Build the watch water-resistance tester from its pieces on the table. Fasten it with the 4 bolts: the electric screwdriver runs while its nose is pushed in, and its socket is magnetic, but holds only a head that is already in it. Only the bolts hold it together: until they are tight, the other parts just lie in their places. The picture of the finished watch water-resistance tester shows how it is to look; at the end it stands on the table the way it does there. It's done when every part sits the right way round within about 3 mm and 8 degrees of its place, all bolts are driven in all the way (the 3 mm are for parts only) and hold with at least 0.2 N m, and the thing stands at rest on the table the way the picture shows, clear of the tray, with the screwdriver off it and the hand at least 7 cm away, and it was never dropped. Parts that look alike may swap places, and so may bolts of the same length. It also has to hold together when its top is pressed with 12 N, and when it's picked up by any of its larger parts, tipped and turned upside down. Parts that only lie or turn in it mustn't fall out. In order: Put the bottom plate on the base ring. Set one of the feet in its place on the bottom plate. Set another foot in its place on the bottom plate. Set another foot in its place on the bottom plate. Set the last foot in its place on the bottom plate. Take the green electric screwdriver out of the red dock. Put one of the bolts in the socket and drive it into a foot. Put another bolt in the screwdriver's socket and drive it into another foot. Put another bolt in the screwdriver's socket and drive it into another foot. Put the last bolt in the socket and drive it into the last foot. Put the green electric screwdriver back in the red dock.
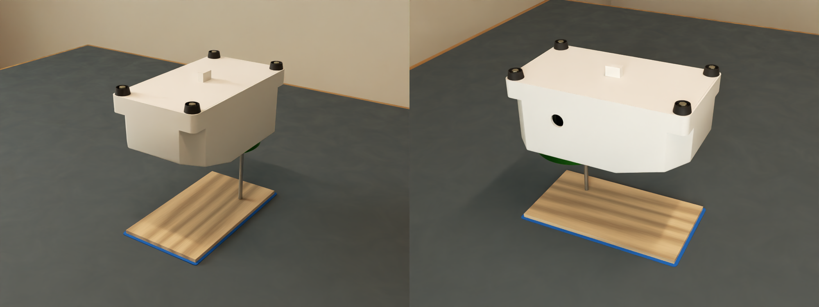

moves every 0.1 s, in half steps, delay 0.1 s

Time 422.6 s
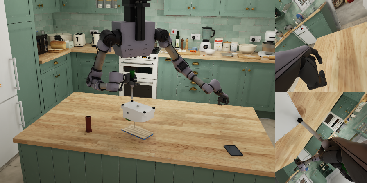C519 R511640694598514513483531594000t533578594i526610621m505537567r489532564l475527565e423647722 L686709760500600500411500455010t516471608i523435610m505457574r489460566l473462560e599634793

R500502500i500500501m501507492r500510490l499511480
Rm501507492r500510490l499511480
R500502500m501507492r500510490l499511480
R500502500m501507492r500509490l499511480
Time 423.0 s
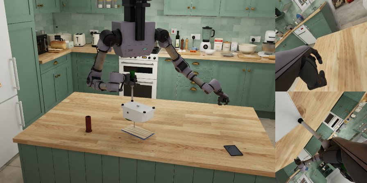C519 R512640694598514513483531594000t533578594i526610621m505537567r489532564l475527565e424647722 L687709760500600500411500455010t516471608i523435610m505457574r489460566l473462560e599634793

R500504500m501507492r500509490l499511480
R500504500m501507492r500510490l499511480
R500504500m501507492r500510490l499511480
R500500500i500501499m501507492r500510490l499511480
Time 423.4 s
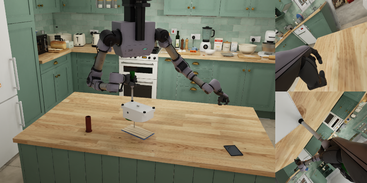C519 R512641694598514513483531594000t533578594i526610622m505537567r489532564l475527565e424647723 L687709760500600500411500455010t516471608i523435610m505457574r489460566l473462560e599634793

Rm501507492r500509490l499511480
R500498500i500500499m501507492r500509490l499511480
Rm501507492r500510490l499511480
Rm501507492r500510490l499511480
Ri500498501m501507492r500510490l499511480
Rm501507492r500509490l499511480
Rm501507492r500509490l499511480
R500502500m501507492r500510490l499511480
R500506500i500501500m501507492r500510490l499511480
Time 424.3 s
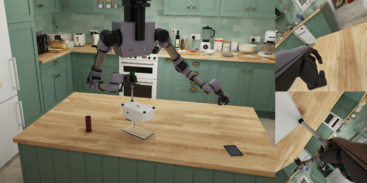C519 R512641694598514513483531594000t533578594i526608622m505537567r489532564l475527565e424647723 L686709760500600500411500455010t516471608i523435610m505457574r489460566l473462560e599634793

R500508500m501507492r500510490l499511480
R500508500m501507492r500509490l499511480
Ri500501500m501507492r500509490l499511480
R498504501499500498500m501507492r500509490l499511480
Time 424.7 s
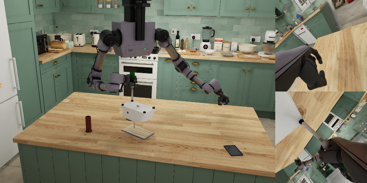C519 R512642694598514513483531594000t533578594i526610621m505537567r489532564l475527565e424647723 L687709760500600500411500455010t516471608i523435610m505457574r489460566l473462560e599634793

R498506501m501507492r500510490l499511480
Rm501507492r500510490l499511480
Rm501507492r500509490l499511480
R500504500m501507492r500509490l499511480
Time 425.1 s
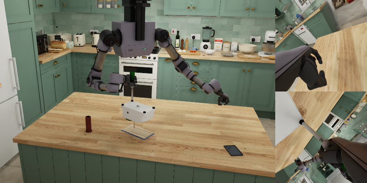C519 R511642694598514513483531593000t533578594i526611621m505537567r489532564l475527565e424647723 L687709760500600500411500455010t516471608i523435610m505457574r489460566l473462560e599634793

Rm501507492r500509490l499511480
R500506500m501507492r500509490l499511480
Rm501507492r500509490l499511480
Rm501507492r500510490l499511480
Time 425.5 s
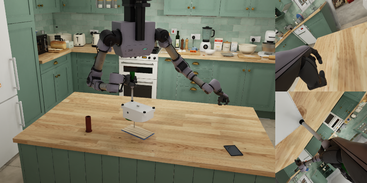C519 R512642694598514513483531593000t533578594i526611621m505537567r489532564l475527565e424647723 L687709760500600500411500455010t516471608i523435610m505457574r489460566l473462560e599634793

Rm501507492r500510490l499511480
Rm501507492r500509490l499511480
R500506500m501507492r500509490l499511480
Rm501507492r500509490l499511480
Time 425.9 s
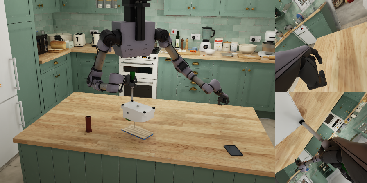C519 R512642694598514513483531593000t533578594i526611621m505537567r489532564l475527565e424647723 L687709760500600500411500455010t516471608i523435610m505457574r489460566l473462560e599634793

Rm501507492r500509490l499511480
Rm501507492r500509490l499511480
R500506500m501507492r500510490l499511480
Ri500499499m501507492r500510490l499511480
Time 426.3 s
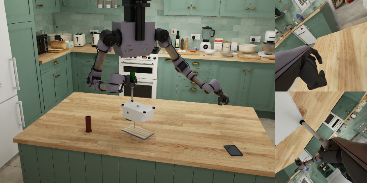C519 R512643694598514513483531593000t533578594i526611621m505537567r489532564l475527565e424647723 L687709760500600500411500455010t516471608i523435610m505457574r489460566l473462560e599634793

Rm501507492r500509490l499511480
R499506498m501507492r500509490l499511480
Rm501507492r500509490l499511480
R500506500i500500501m501507492r500509490l499511480
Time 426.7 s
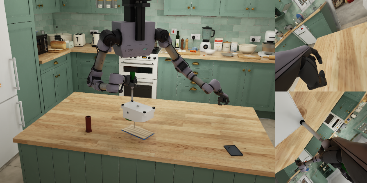C519 R512643694598514513483531593000t533578594i526609621m505537567r489532564l475527565e424647723 L687709760500600500411500455010t516471608i523435610m505457574r489460566l473462560e599634793

Rm501507492r500509490l499511480
R498506501i500499501m501507492r500509490l499511480
Ri500500501m501507492r500510490l499511480
R500506500i500501500m501507492r500510490l499511480
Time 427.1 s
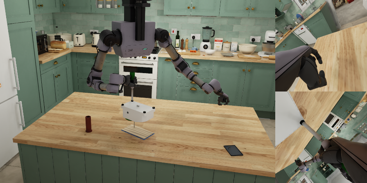C519 R512643694598514513483531593000t533578594i526609621m505537567r489532564l475527565e424647724 L687709760500600500411500455010t516471608i523435610m505457574r489460566l473462560e599634793

Rm501507492r500509490l499511480
R500506500i500501499m501507492r500509490l499511480
Rm501507492r500509489l499510480
Rm501507491r500509489l499510480
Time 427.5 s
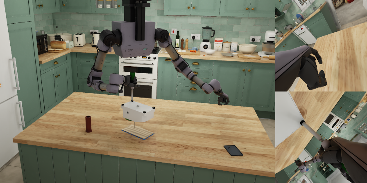C519 R512643694598515514482531593000t533578594i526610621m505538567r489532564l475528565e424647724 L687709760500600500411500455010t516471608i523435610m505457574r489460566l473462560e599634793

Rm501507492r500509490l499511480
Ri500499500m501507492r500510490l499511480
Rm501507492r500510490l499511480
Rm501507492r500510490l499511480
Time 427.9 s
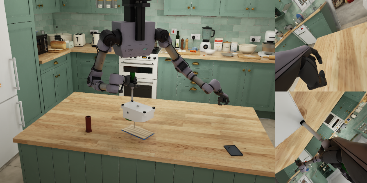C519 R512643694598515513483531593000t533578594i527611621m505537567r489532564l475527565e424647724 L687709760500600500411500455010t516471608i523435610m505457574r489460566l473462560e599634793

R498496501i500499501m501507492r500510490l499511480
R498484501m501507492r500510490l499511480
R490480503m501507492r500510490l499510480
R479482506m501507492r500509490l499510480
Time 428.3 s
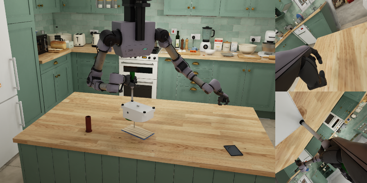C519 R512642694598514513483532593000t533578594i526610622m505537567r489532564l475527565e424647723 L687709760500600500411500455010t516471608i523435610m505457574r489460566l473462560e599634793

R473488508m501507492r500509490l499510480
R473492508i500501500m501507492r500510490l499511480
R481494505m501507492r500510490l499511480
Rm501507492r500510490l499510480
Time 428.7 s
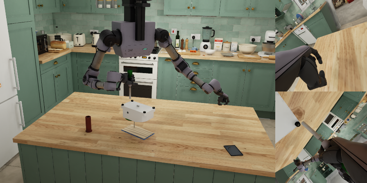C519 R507639696598514513483532593000t533578594i526610622m505537567r489532564l475527565e416644722 L686709760500600500411500455010t516471608i523435610m505457574r489460566l473462560e599634793

R500500500i500500499m501507492r500509490l499510480
Rm501507492r500509490l499510480
Ri500501499m501507492r500510490l499511480
Ri500501500m501507492r500510490l499511480
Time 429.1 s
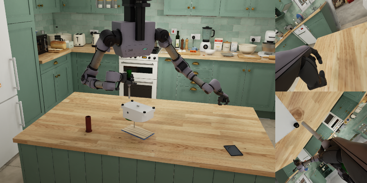C519 R506639696598513513483532593000t533578594i526610621m505537567r489532564l475527565e414643722 L687709760500600500411500455010t516471608i523435610m505457574r489460566l473462560e599634793

Rm501507492r500510490l499510480
Rm501507492r500509490l499510480
Ri500499500m501507492r500509490l499510480
Rm501507492r500510490l499510480
Rm501507492r500510490l499511480
Rm501507492r500510490l499511480
Rm501507492r500510490l499510480
Rm501507492r500509490l499510480
Rm501507492r500509490l499510480
Rm501507492r500510490l499510480
Ri500500501m501507492r500510490l499510480
Rm501507492r500510490l499510480
Rm501507492r500510490l499510480
Ri500499500m501507492r500510490l499510480
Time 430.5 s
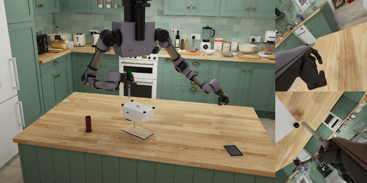C519 R506639696598513513483532593000t533578594i526610622m505537567r489532564l475527565e414643722 L687709760500600500411500455010t516471608i523435610m505457574r489460566l473462560e599634793

Ri500499500m501507492r500510490l499510480
Rm501507492r500510490l499510480
Rm501507492r500510490l499510480
Rm501507492r500510490l499510480
Ri500501499m501507492r500510490l499510480
Rm501507492r500510490l499510480
Rm501507492r500510490l499510480
Rm501507492r500510490l499510480
Rm501507492r500510490l499510480
Rm501507492r500510490l499510480
Rm501507492r500510490l499510480
Rm501507492r500510490l499510480
Ri500499501m501507492r500510490l499510480
Rm501507492r500510490l499510480
Rm501507492r500510490l499510480
Rm501507492r500510490l499510480
Rm501507492r500510490l499510480
Rm501507492r500510490l499510480
Rm501507492r500510490l499510480
Rm501507492r500510490l499510480
Rm501507492r500510490l499510480
Ri500501499m501507492r500510490l499510480
Rm501507492r500510490l499510480
Rm501507492r500510490l499510480
Rm501507492r500510490l499510480
Rm501507492r500510490l499510480
Rm501507492r500510490l499510480
Rm501507492r500510490l499510480
Ri500499501m501507492r500510490l499510480
Rm501507492r500510490l499510480
Rm501507492r500510490l499510480
Rm501507492r500510490l499510480
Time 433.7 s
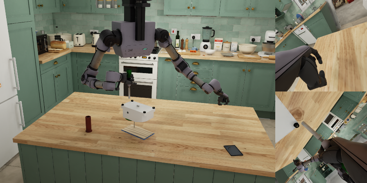C519 R506639696598513513483532593000t533578594i526610622m505537567r489532564l475527565e414643722 L687709760500600500411500455010t516471608i523435610m505457574r489460566l473462560e599634793

Rm501507492r500510490l499510480
Rm501507492r500510490l499510480
Rm501507492r500510490l499510480
R500498500m501507492r500510490l499510480
R500486497m501507492r500510490l499510480
R502470493m501507492r500510490l499510480
R517458476i500500499m501507492r500510490l499510480
R532452457m501507492r500510490l499510480
